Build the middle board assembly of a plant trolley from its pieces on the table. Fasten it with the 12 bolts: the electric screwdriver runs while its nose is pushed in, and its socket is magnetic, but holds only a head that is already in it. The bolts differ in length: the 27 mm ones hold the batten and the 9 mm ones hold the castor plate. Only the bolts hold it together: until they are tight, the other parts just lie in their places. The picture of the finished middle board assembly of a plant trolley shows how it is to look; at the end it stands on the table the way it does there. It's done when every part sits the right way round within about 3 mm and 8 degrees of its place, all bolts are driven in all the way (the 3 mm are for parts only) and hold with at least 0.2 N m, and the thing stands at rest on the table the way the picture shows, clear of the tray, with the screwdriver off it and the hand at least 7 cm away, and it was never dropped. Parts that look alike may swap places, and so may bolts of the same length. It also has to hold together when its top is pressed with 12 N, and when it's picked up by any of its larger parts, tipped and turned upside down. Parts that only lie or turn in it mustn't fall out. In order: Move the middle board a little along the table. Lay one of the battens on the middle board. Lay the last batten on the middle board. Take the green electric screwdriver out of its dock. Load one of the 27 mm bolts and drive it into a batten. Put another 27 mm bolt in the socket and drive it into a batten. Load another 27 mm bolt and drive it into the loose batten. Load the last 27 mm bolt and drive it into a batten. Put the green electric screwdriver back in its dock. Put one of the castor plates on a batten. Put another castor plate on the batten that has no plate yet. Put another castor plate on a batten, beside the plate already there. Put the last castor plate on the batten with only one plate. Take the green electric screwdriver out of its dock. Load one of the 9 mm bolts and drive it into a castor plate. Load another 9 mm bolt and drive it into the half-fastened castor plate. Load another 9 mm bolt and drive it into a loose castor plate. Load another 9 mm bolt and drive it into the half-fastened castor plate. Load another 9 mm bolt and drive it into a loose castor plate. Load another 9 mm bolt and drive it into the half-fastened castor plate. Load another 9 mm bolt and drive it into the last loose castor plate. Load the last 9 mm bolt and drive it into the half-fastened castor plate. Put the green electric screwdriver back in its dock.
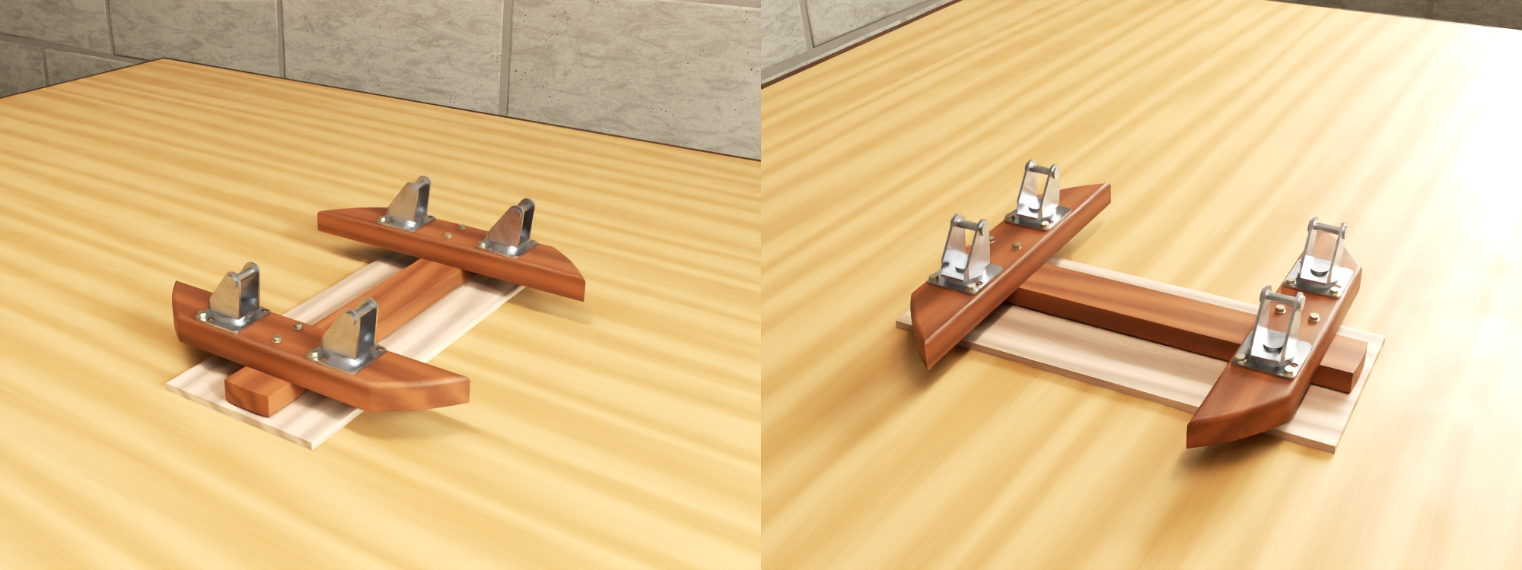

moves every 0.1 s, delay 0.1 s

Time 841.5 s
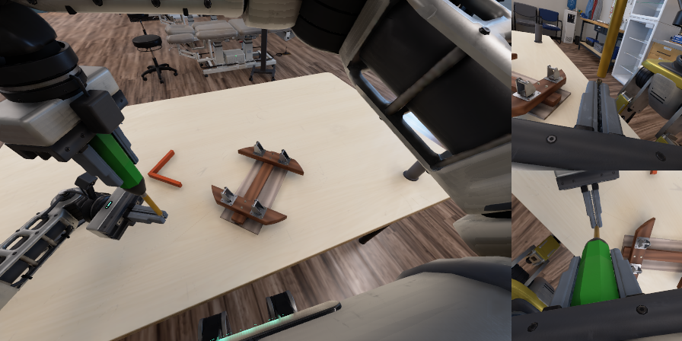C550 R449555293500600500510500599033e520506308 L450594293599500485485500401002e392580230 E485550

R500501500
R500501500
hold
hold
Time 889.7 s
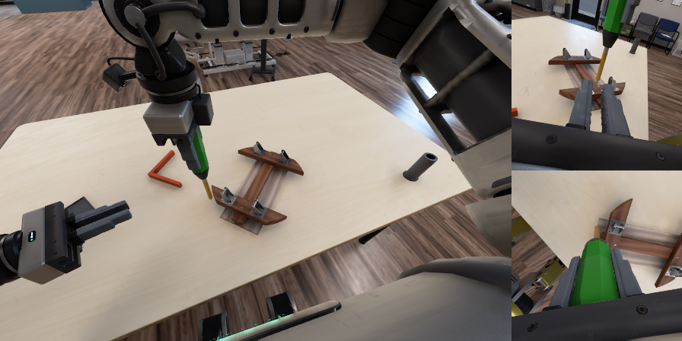C550 R475565311499600500500500600033e548511318 L439574290579519558559500420012e379547190 E485550

R520516513 L491457503492500510500
R512520509 L487457503491500513500e495486505
R507522504 L484458503488500516500
R503521502 L480458504486499519500
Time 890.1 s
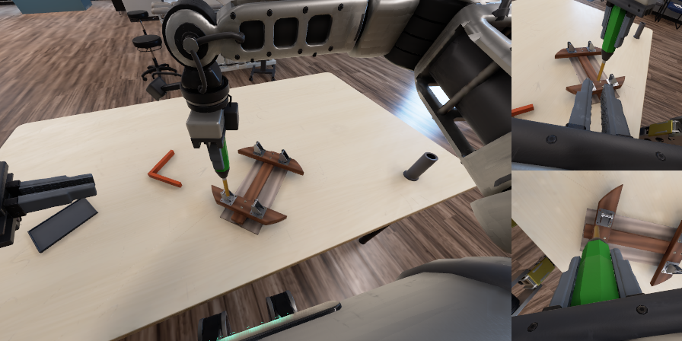C550 R482574315500600500500500600033e554516319 L434555291573542553559500419012e376539192 E485550

R500517500 L479461504484500521500
R499512499 L476464504483500523500
R499507500 L474467504483500524500
R500503500 L473472503482500524500
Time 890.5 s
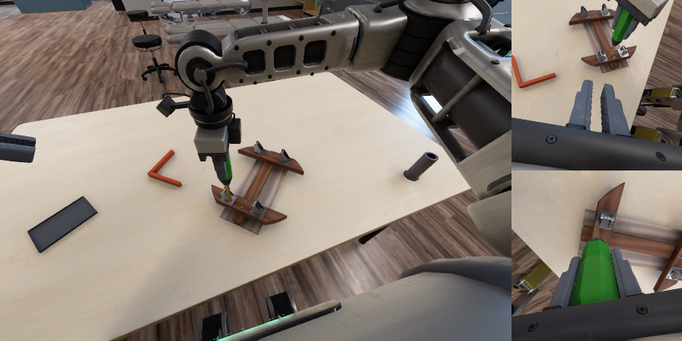C551 R482579315500600500500500600033e554518320 L425541293556572541559500419012e372527203 E485550

L473481502482500524500
L472494502482500525500
L472507502482500524500
R500498500 L475518502484500521500
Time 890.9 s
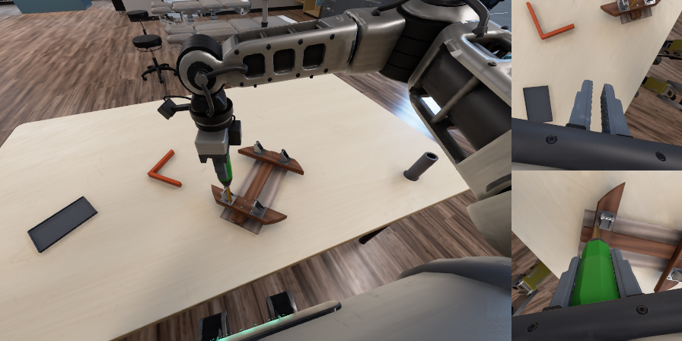C550 R482580315500600500500500600033e554519320 L412535294521597515559500419012e376503221 E485550

L480523501487500518500
L485521500491500513500
L491514500494500508500
L495507500497500504500
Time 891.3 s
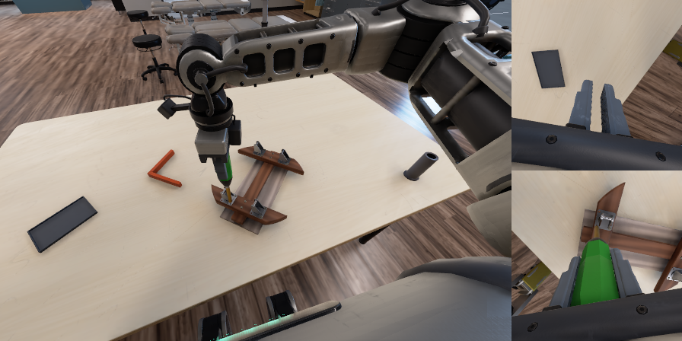C551 R482580315500600500500500600033e554519320 L405544294501600501559500419012e378499227 E485550

L499502500
hold
hold
hold
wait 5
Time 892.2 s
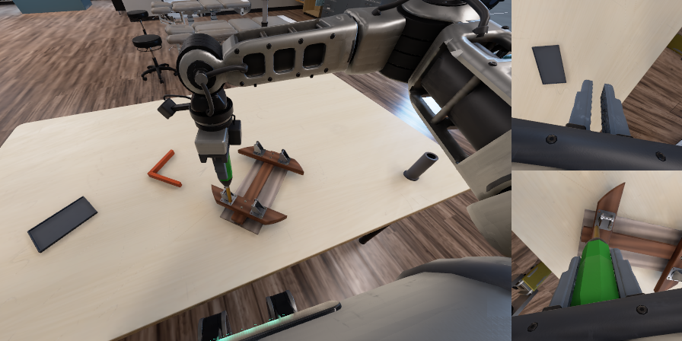C550 R482580315500600500500500600033e554519320 L405544294500600500559500419012e378498228 E485550

hold
hold
hold
hold
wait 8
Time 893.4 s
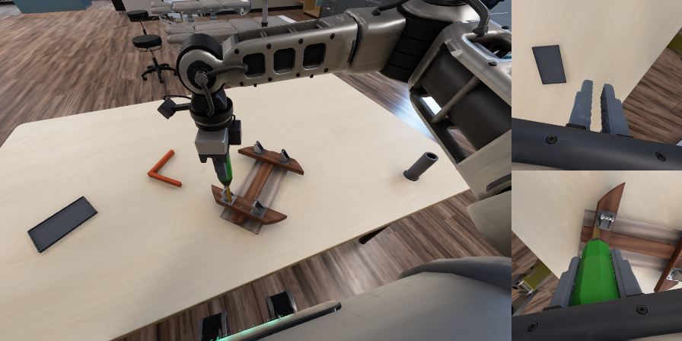C550 R482580315500600500500500600033e554519320 L405544294500600500559500419012e378498228 E485550

hold
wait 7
R500499500
R500500500
R500501500
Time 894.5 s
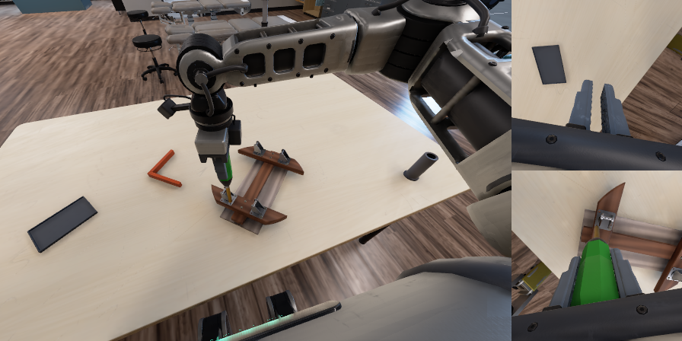C550 R482580315500600500500500600033e554519320 L405544294500600500559500419012e378498228 E485550

R500501500
R500501500
R500501500
hold
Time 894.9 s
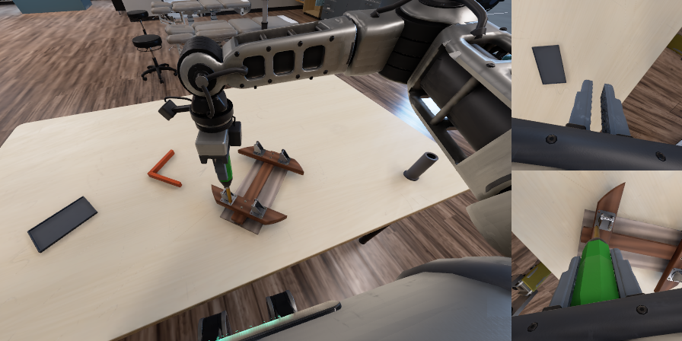C550 R482581315500600500500500600033e554519320 L405544294500600500559500419012e378498228 E485550

R499500500
hold
hold
hold
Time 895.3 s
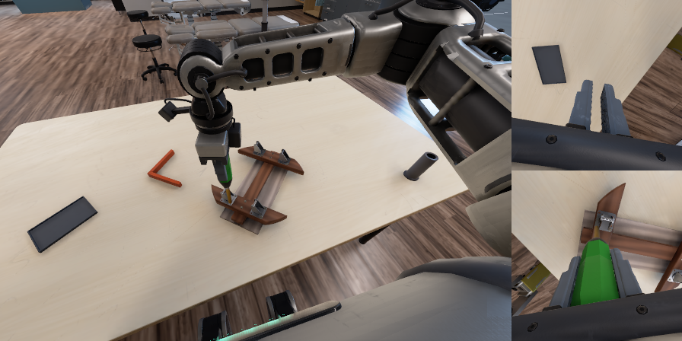C550 R481582315500600500500500600033e553520320 L405544294500600500559500419012e378498228 E485550

R500499499
R501499499
R502499500e502496500
R501499501
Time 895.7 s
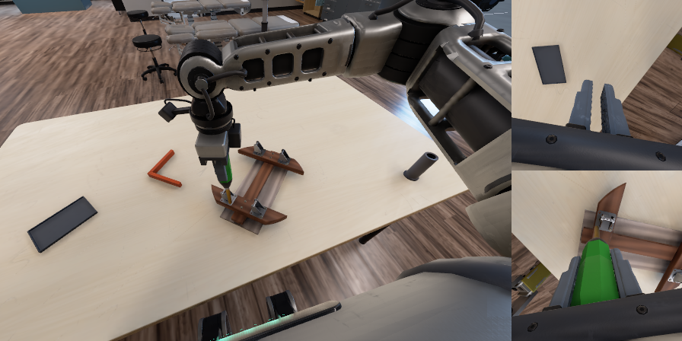C550 R482582315500600500500500600033e553520320 L405544294500600500559500419012e378498228 E485550

R500500501
R499502500
hold
hold
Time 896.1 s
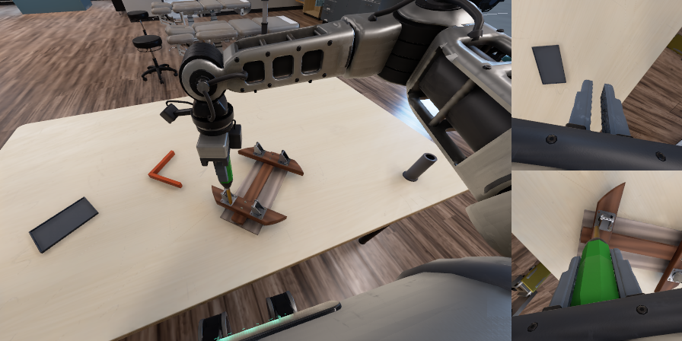C550 R482583316500600500500500600033e553520320 L405545294500600500559500419012e378499228 E485550

R500502500
hold
hold
hold
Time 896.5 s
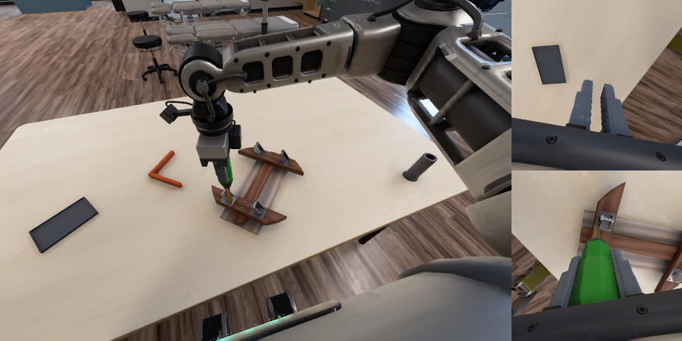C550 R482583316500600500500500600033e553520320 L405545294500600500559500419012e378499228 E485550

hold
hold
hold
hold
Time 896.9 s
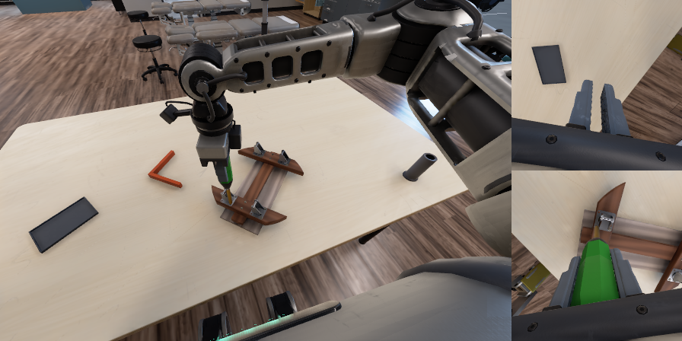C550 R482583316500600500500500600033e553520320 L405545294500600500559500419012e378499228 E485550

hold
hold
hold
hold
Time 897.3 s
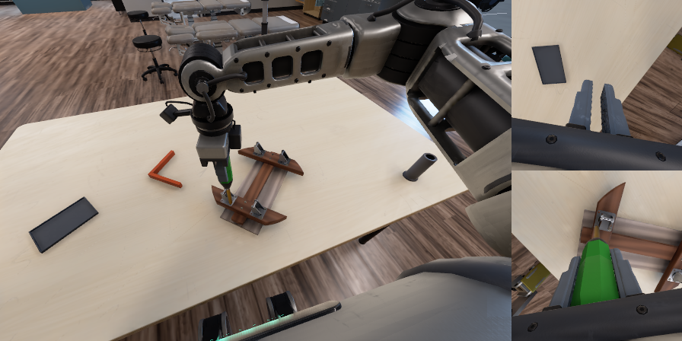C550 R482583316500600500500500600033e553520320 L405545294500600500559500419012e378499228 E485550

hold
hold
hold
hold
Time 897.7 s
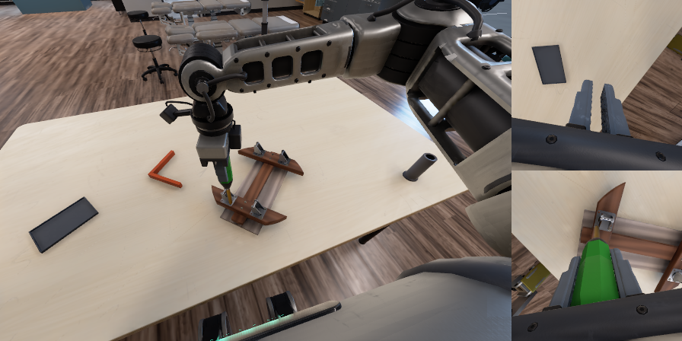C550 R482583316500600500500500600033e553520320 L405545294500600500559500419012e378499228 E485550

hold
hold
hold
hold
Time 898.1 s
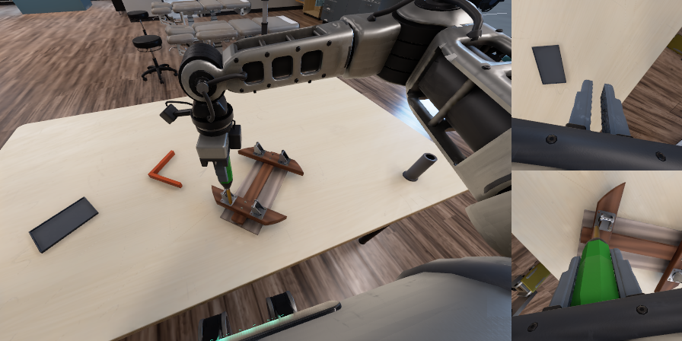C550 R482583316500600500500500600033e553520320 L405545294500600500559500419012e378499228 E485550

hold
hold
hold
hold
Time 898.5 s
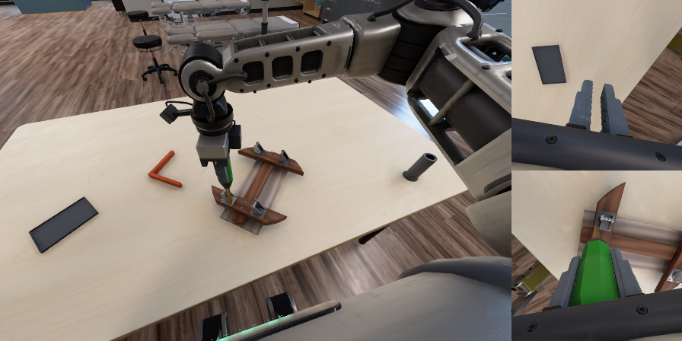C550 R482583316500600500500500600033e553520320 L405545294500600500559500419012e378499228 E485550

hold
hold
hold
hold
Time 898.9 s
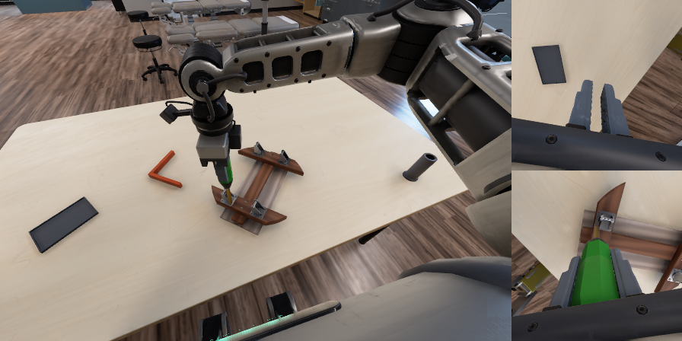C550 R482583316500600500500500600033e553520320 L405545294500600500559500419012e378499228 E485550

hold
hold
hold
hold
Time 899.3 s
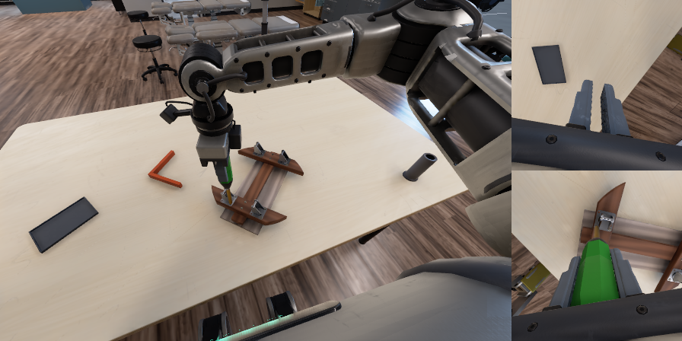C550 R482583316500600500500500600033e553520320 L405545294500600500559500419012e378499228 E485550

hold
hold
hold
hold
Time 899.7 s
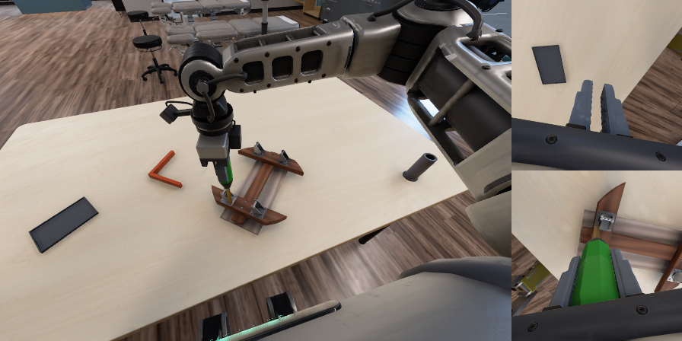C550 R482583316500600500500500600033e553520320 L405545294500600500559500419012e378499228 E485550

hold
hold
hold
hold
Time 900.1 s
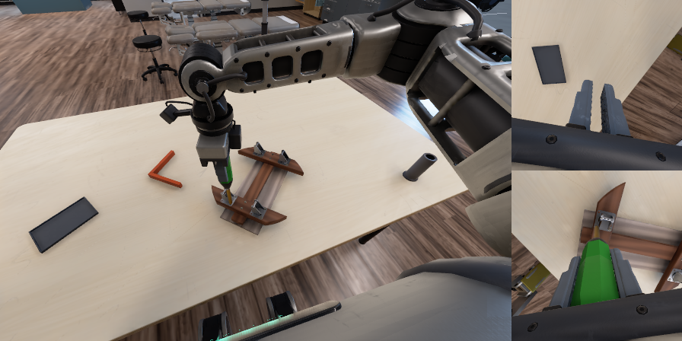C550 R482583316500600500500500600033e553520320 L405545294500600500559500419012e378499228 E485550

hold
hold
R500499500
R500497499
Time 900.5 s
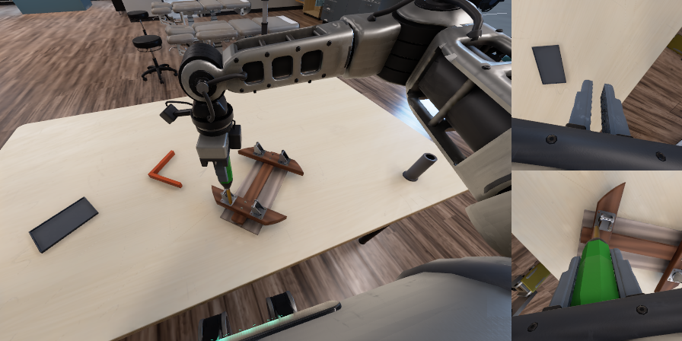C550 R482583316500600500500500600033e553520320 L405545294500600500559500419012e378499228 E485550

hold
R499498500
R499499501
R499500501
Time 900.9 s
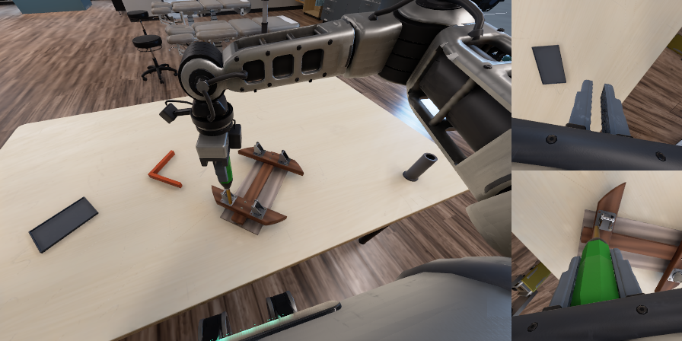C550 R482582315500600500500500600033e553520320 L405545294500600500559500419012e378499227 E485550

hold
R499499499
R500500498
R501500498
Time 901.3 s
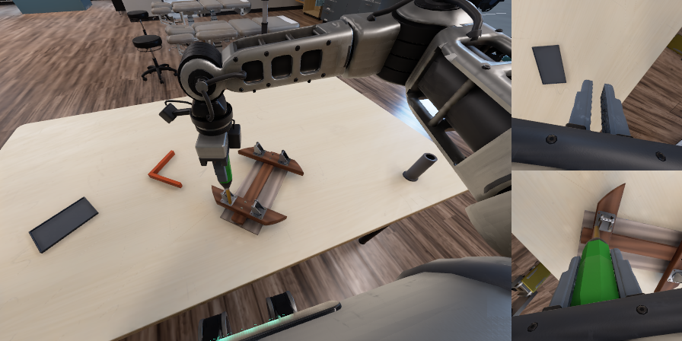C550 R481583315500600500500500600033e553520320 L405545294500600500559500419012e378499228 E485550

R502500499
R502500501
hold
R500500502
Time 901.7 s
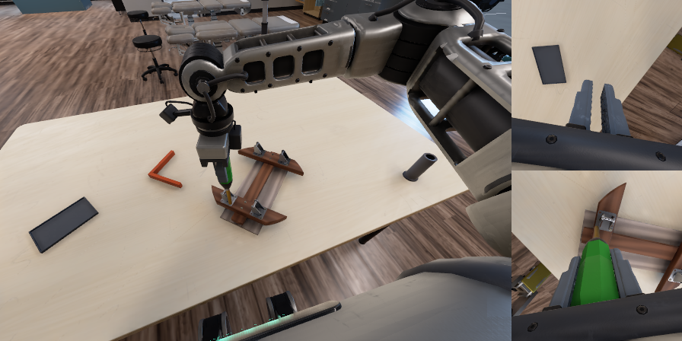C550 R482583315499600500500500600033e554520320 L405545294500600500559500419012e378499228 E485550

R499501501
R499502499
hold
hold
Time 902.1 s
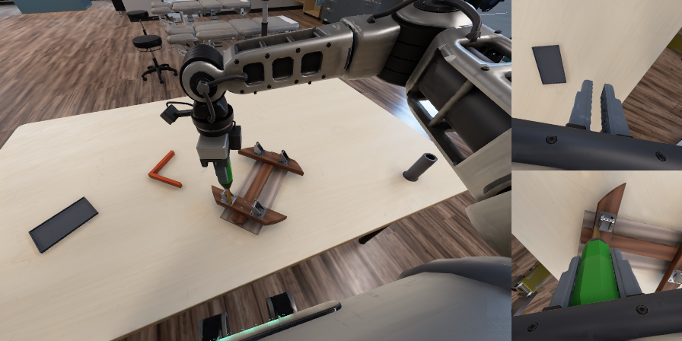C550 R481583315500600500500500600033e553520320 L405545294500600500559500419012e378499227 E485550

hold
hold
hold
hold
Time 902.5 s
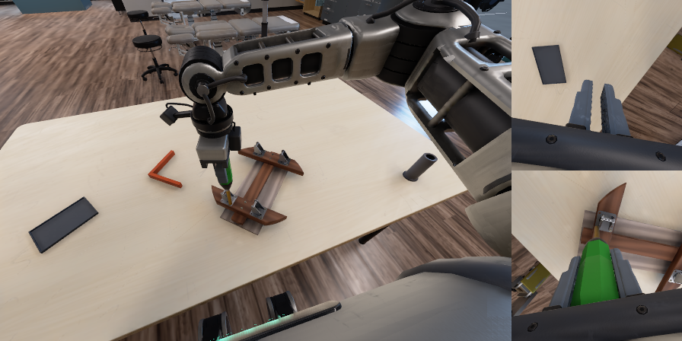C550 R481583315500600500500500600033e553520320 L405545294500600500559500419012e378499227 E485550

hold
hold
hold
hold
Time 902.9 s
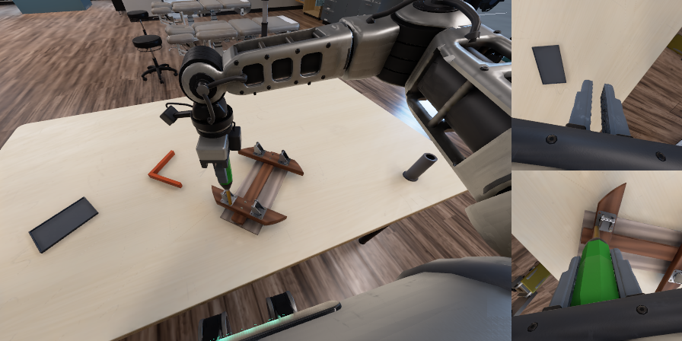C550 R481583315500600500500500600033e553520320 L405545294500600500559500419012e378499227 E485550

hold
hold
hold
hold
